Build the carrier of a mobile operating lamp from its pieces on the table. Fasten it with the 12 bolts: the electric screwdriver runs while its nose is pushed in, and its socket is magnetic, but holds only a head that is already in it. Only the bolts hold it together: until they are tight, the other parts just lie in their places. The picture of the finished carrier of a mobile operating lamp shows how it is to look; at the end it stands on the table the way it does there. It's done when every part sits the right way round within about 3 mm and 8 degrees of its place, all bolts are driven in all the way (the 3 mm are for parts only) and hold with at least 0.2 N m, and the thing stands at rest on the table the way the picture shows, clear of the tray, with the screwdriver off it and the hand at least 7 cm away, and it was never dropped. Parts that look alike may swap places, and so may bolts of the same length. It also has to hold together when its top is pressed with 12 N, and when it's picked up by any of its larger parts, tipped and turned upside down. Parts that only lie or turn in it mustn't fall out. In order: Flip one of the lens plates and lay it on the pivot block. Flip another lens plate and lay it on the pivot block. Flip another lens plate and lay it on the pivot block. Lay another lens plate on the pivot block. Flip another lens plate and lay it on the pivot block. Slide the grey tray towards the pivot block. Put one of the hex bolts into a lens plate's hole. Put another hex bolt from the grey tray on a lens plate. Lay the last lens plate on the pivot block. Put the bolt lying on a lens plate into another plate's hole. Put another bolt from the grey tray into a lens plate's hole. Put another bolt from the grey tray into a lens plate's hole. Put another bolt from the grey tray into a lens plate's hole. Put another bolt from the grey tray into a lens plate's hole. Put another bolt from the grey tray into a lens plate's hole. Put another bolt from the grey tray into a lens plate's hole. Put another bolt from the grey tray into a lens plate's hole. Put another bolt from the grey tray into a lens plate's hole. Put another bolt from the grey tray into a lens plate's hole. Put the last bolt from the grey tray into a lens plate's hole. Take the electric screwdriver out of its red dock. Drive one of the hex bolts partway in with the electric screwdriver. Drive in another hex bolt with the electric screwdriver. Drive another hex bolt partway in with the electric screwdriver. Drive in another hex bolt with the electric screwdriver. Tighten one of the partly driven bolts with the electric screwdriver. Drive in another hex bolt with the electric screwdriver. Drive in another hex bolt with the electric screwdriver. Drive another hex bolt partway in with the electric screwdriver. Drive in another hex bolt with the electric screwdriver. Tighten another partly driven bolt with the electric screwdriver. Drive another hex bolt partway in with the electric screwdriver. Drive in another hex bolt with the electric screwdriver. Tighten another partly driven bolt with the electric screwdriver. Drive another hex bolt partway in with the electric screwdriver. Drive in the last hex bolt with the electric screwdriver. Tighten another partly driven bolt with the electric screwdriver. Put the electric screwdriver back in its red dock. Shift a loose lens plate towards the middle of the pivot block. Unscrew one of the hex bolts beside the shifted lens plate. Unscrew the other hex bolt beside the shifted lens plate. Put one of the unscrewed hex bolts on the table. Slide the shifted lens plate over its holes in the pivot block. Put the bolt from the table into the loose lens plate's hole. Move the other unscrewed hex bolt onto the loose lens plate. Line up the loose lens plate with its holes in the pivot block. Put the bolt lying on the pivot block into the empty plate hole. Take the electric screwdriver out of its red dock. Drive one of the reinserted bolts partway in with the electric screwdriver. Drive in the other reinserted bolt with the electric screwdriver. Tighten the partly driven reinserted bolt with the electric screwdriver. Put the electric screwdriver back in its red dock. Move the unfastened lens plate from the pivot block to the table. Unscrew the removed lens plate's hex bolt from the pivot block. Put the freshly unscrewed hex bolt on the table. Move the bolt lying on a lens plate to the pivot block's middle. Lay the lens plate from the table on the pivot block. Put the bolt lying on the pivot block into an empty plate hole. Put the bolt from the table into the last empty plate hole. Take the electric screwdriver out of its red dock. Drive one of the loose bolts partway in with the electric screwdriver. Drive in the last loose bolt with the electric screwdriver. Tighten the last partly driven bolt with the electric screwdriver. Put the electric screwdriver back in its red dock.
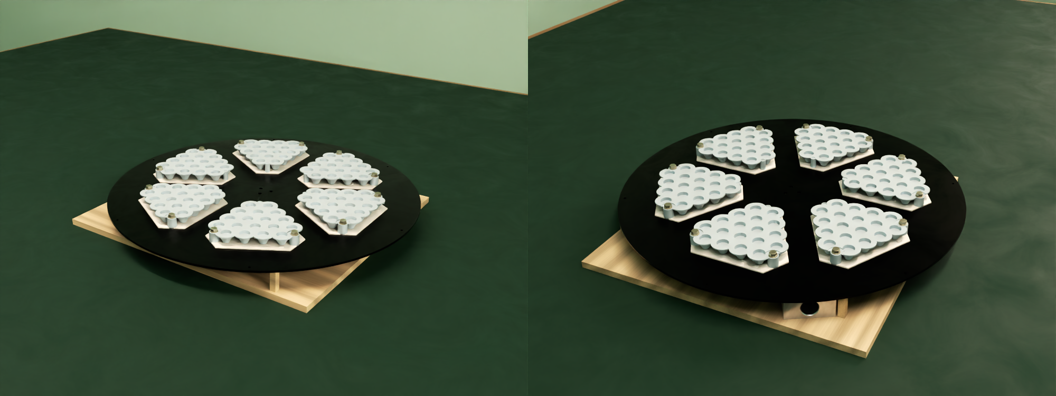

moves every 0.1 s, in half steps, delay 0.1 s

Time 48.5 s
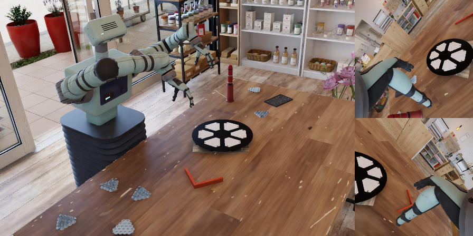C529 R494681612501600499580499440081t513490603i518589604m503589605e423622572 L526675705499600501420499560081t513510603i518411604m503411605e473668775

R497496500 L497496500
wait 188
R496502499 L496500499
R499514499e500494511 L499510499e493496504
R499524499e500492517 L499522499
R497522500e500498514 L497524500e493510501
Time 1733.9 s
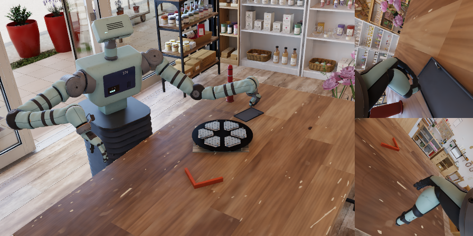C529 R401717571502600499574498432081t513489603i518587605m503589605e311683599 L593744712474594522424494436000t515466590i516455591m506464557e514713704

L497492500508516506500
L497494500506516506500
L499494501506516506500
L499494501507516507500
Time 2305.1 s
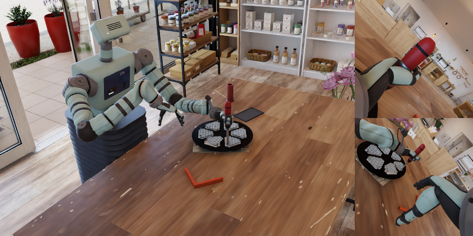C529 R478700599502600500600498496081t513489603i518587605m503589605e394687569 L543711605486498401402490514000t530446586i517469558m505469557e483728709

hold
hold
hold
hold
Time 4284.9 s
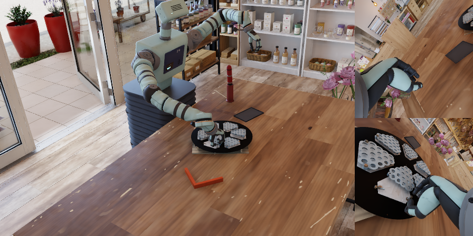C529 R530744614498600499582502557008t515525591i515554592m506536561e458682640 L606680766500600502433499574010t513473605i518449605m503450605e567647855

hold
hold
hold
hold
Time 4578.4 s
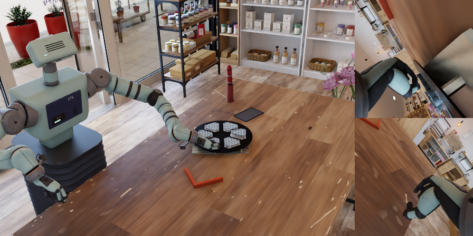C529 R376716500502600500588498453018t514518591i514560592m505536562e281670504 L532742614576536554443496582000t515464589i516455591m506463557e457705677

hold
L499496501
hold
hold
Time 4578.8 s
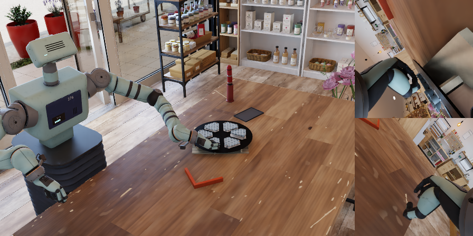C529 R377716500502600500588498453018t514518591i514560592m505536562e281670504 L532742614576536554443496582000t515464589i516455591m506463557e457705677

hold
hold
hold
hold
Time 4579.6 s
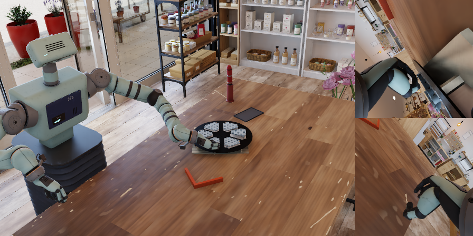C529 R377716500502600500588498453018t514518591i514560592m505536562e281670504 L532742614576536554443496582000t515464589i516455591m506463557e457705677

hold
hold
hold
hold
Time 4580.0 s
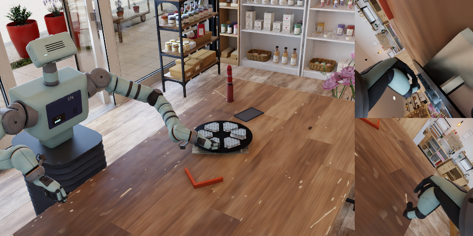C529 R376716500502600500588498453018t514518591i514560592m505536562e281670504 L532742614576536554443496582000t515464589i516455591m506463557e457705677

hold
hold
hold
hold
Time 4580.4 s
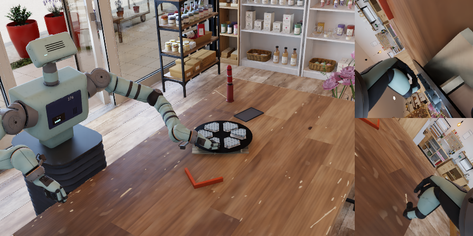C529 R377716500502600500588498453018t514518591i514560592m505536562e281670504 L532742614576536554443496582000t515464589i516455591m506463557e457705677

hold
hold
hold
hold
hold
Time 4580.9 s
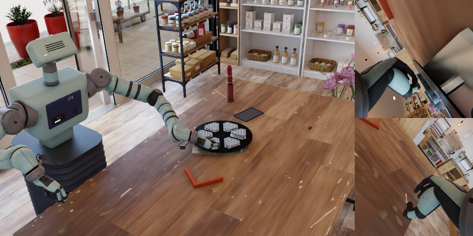C529 R377716500502600500588498453018t514518591i514560592m505536562e281670504 L532742614576536554443496582000t515464589i516455591m506463557e457705677

hold
hold
hold
hold
hold
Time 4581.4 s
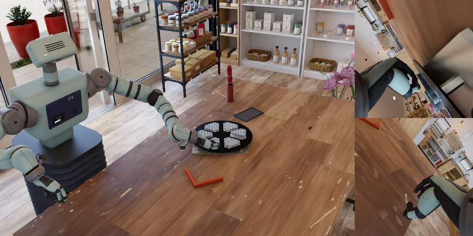C529 R377716500502600500588498453018t514518591i514560592m505536562e281670504 L532742614576536554443496582000t515464589i516455591m506463557e457705677

hold
hold
hold
hold
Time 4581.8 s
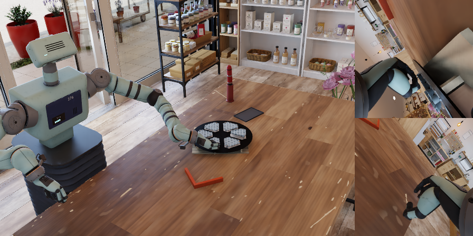C529 R377716500502600500588498453018t514518591i514560592m505536562e281670504 L532742614576536554443496582000t515464589i516455591m506463557e457705677

hold
hold
hold
hold
hold
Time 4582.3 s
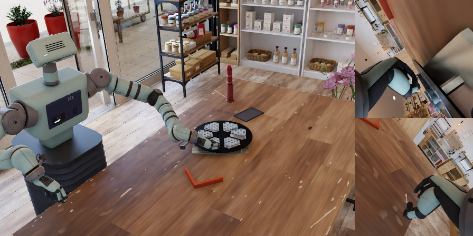C529 R377716500502600500588498453018t514518591i514560592m505536562e281670504 L532742614576536554443496582000t515464589i516455591m506463557e457705677

hold
hold
hold
hold
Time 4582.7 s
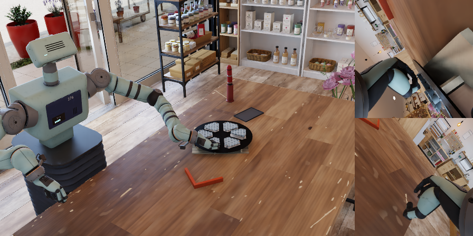C529 R377716500502600500588498453018t514518591i514560592m505536562e281670504 L532742614576536554443496582000t515464589i516455591m506463557e457705677

hold
hold
hold
hold
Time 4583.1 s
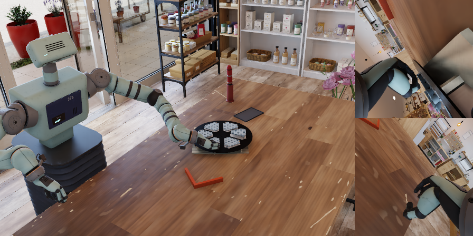C529 R377716500502600500588498453018t514518591i514560592m505536562e281670504 L532742614576536554443496582000t515464589i516455591m506463557e457705677

hold
hold
hold
hold
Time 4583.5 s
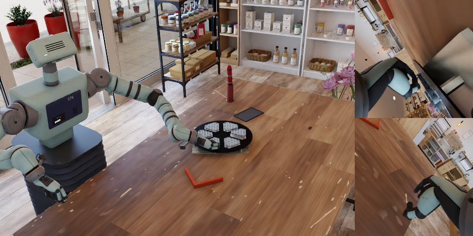C529 R377716500502600500588498453018t514518591i514560592m505536562e281670504 L532742614576536554443496582000t515464589i516455591m506463557e457705677

hold
hold
hold
L497498500
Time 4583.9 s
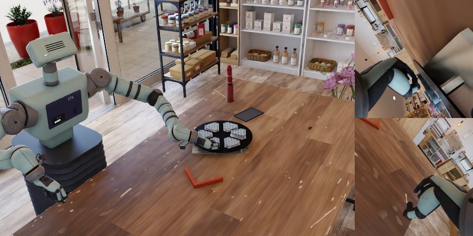C529 R377716500502600500588498453018t514518591i514560592m505536562e281670504 L532742614576536554443496582000t515464589i516455591m506463557e457705677

L497496500
hold
L497494500
L493492499
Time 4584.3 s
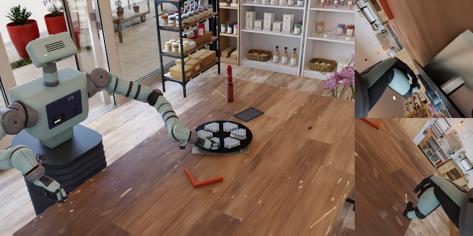C529 R377716500502600500588498453018t514518591i514560592m505536562e281670504 L532742614576536554443496582000t515464589i516455591m506463557e457705677

L490486496
L489478494
L490466493
L489454494t500503501i500498500m500500502
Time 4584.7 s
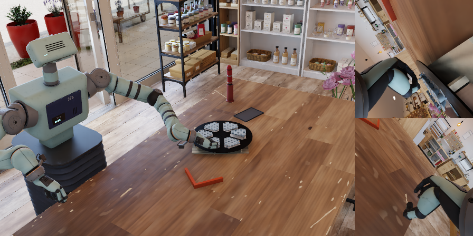C529 R377716500502600500588498453018t514518591i514560592m505536562e281670504 L530739612576536554443496582000t515464589i516455591m506463557e457704677

L489452497t499507501i499495501m500500504
L493458499t500508501i499494501m500500505
L496470499
L497484500
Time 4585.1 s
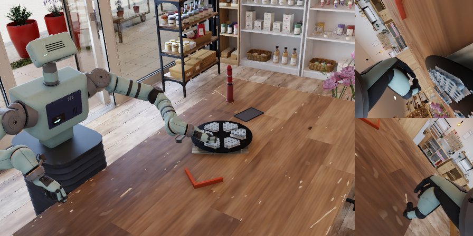C529 R376716500502600500588498453018t514518591i514560592m505536562e281670504 L528730611576536554444496582001t515471590i515450592m506464562e458702678

hold
hold
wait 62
L499496501499498501500t500502500i500499500
L499498504496496504500
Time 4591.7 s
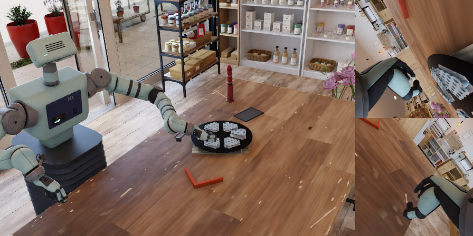C529 R376716500502600500588498453018t514518591i514560592m505536562e281670504 L528729611576536554443496582004t515473590i515448592m506463563e458702678

L496500507493490507500
L493500510487482513500
L491498511483478517500e500506486
L491498511483478517500
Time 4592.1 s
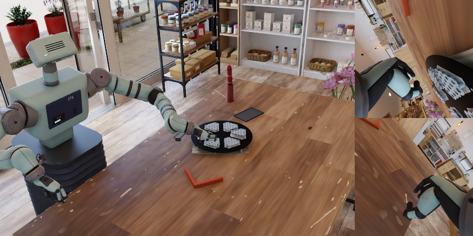C529 R376716500502600500588498453018t514518591i514560592m505536562e281670504 L527730613567546558435497576006t515474590i515448592m506463563e458703677

L491498511483476517500
L491500514481476518500
L491500514480476517500
L490500513480476517500
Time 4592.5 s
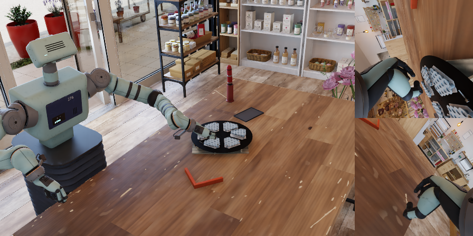C529 R377716499502600500588498453018t514518591i514560592m505536562e281670504 L525731616549563561423498564006t515474590i515448592m506463563e457706674

L490502513480476517500
L491502511481476515500
L491502511480476514500
L490502513477476511500
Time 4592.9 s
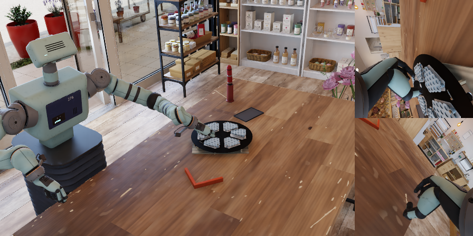C529 R376716500502600500588498453018t514518591i514560592m505536562e281670504 L523732618529577557413496549006t515474590i515448592m506463563e455709672

L490502513476476507500
L490502515476476507500
L490500515477476508500e494508506
L490500515476476507500
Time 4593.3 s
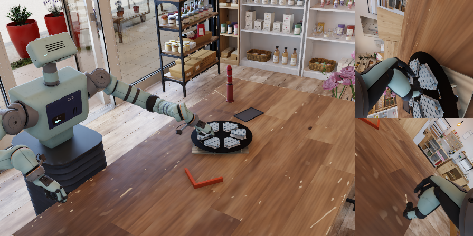C529 R376716500502600500588498453018t514518591i514560592m505536562e281670504 L521734622514588545405498533006t515474590i515448592m506463563e454712673

L491502514474476508500
L491502514476476510500
L493502515476476507500
L493504515476478504500
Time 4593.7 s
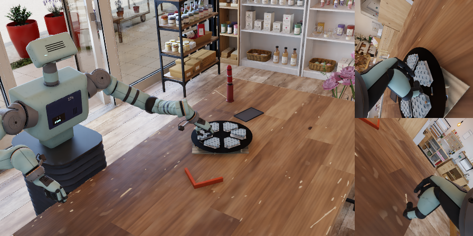C529 R376716500502600500588498453018t514518591i514560592m505536562e281670504 L519735625501596529401496515006t515474590i515448592m506463563e451715674

L491504514476478501500
L487506515475476500500
L486506517475476497500
L487508518475476497500
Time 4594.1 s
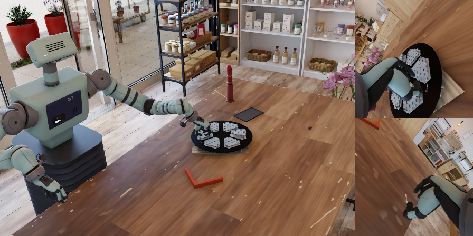C529 R377716500502600500588498453018t514518591i514560592m505536562e281670504 L517737627497600509400497498006t515474590i515448592m506463563e447719678

L489510517475476497500
L487508515475476497500
L487508515475476497500
L489510514477478497500
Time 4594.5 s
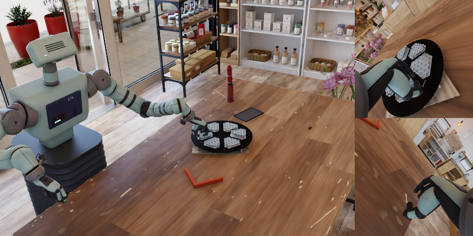C529 R377716500502600500588498453018t514518591i514560592m505536562e281670504 L514740631500599489402497480006t515474590i515448592m506463563e441725682

L490508513480482497500
L493504510484486498500
L496500507492492500500
hold
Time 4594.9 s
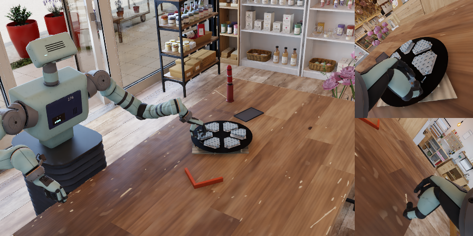C529 R376716500502600500588498453018t514518591i514560592m505536562e281670504 L512742633504597476405495468006t515474590i515448592m506463563e437728683

hold
hold
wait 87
L499498501500498500500
L500500500499494499500
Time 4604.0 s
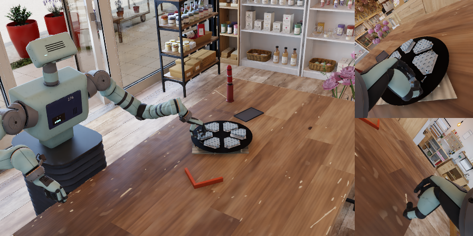C529 R376716500502600500588498453018t514518591i514560592m505536562e281670504 L512742633504597475406495467006t515474590i515448592m506463563e437728683

L500500497499490499500
L500502494500488500500
L500504494500484500500e502502482
L500506494501482499500
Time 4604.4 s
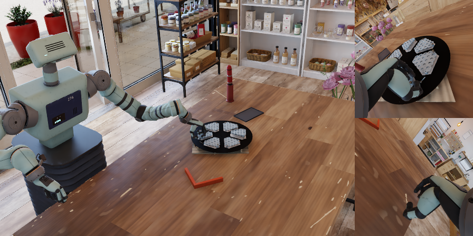C529 R377716500502600500588498453018t514518591i514560592m505536562e281670504 L512743632507597475409495458006t515474590i515448592m506463563e436729680

L499504493501484499500
L500504494500484500500
L500506497500484500500
L501506496500486500500
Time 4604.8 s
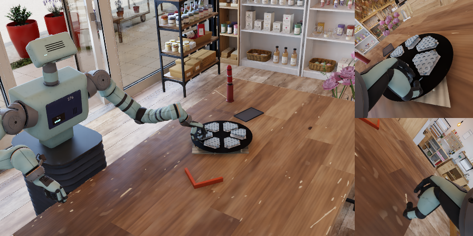C529 R376716499502600500588498453018t514518591i514560592m505536562e281670504 L512745630510597477415496447006t515474590i515448592m506463563e436730675

L500504497500490500500
L500506500
L500508503
L499508501
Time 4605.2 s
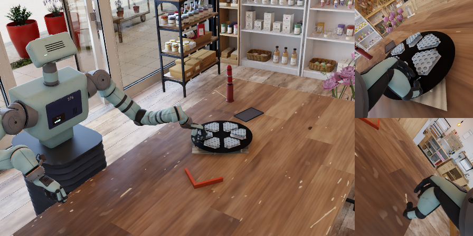C529 R376716499502600500588498453018t514518591i514560592m505536562e281670504 L513747630511597477418496443006t515474590i515448592m506463563e436730673

L497508500
L497508500
L499498501
hold
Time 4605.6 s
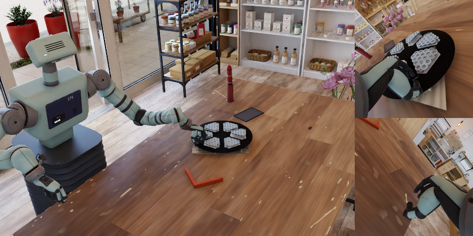C529 R376716499502600500588498453018t514518591i514560592m505536562e281670504 L512748630511597477418496443006t515474590i515448592m506463563e435731673

hold
hold
Li500499500m499500500
hold
